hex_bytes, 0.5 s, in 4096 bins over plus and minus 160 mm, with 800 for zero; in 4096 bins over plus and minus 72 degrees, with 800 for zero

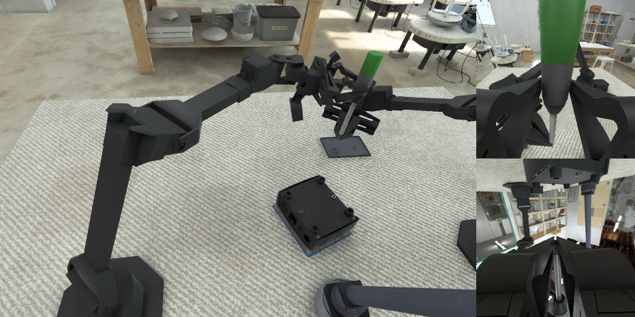R 294 459 527, -53 -3 -85, 85 0 -53, 2. L 290 309 523, 99 15 -3, -3 -1 -100, 32. Camera 625, 3 73 68, 100 -5 0

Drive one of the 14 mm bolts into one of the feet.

7E47FC7E180592B802FFF8087F77F98018037FC970
